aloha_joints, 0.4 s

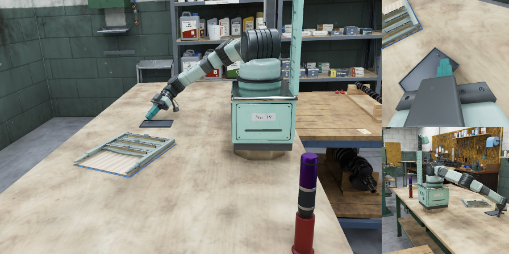R joints 76 97 59 64 -13 52 -105, 500 -331 789, 54 63 -56, 76 -65 0, 0. Camera 81 1213 1284, 13 -93 -33, -99 -12 -5
[1.335, 1.688, 1.022, 1.115, -0.224, 0.903, -1.833, 0.00]

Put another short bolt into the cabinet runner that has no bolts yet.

[1.330, 1.695, 1.020, 1.111, -0.225, 0.899, -1.835, 0.00]
